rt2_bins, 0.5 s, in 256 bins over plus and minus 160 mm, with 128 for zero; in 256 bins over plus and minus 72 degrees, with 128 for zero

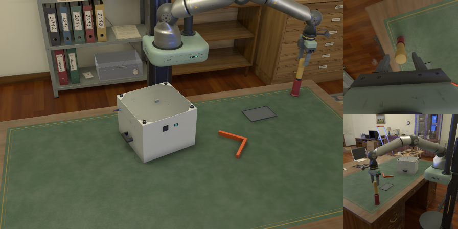R 373 624 204, -1 0 -100, 98 -18 -1, 62. Base. Camera 1849 -535 1065, -78 25 -57, 29 96 2

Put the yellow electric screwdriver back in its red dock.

0 128 128 161 128 128 128 111 128 128 128
